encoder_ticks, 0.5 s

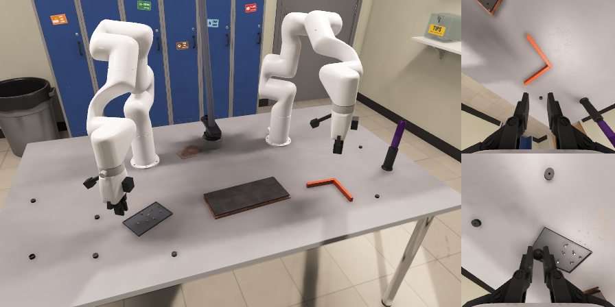R joints 71 6 -86 141 10 39 -83, 449 -439 93, 0 1 -100, -86 51 0, 15. L joints 45 -11 -43 128 -16 62 -119, 479 353 213, -1 11 -99, -77 64 8, 29. Camera 1318 -363 816, -80 28 -54, 32 95 2
2854,2116,1066,3655,2158,2487,1105,15,2562,1923,1560,3504,1868,2754,692,29

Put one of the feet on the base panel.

3244,2245,889,3690,2342,2529,1170,6,2481,2183,1497,3465,2038,2574,705,29
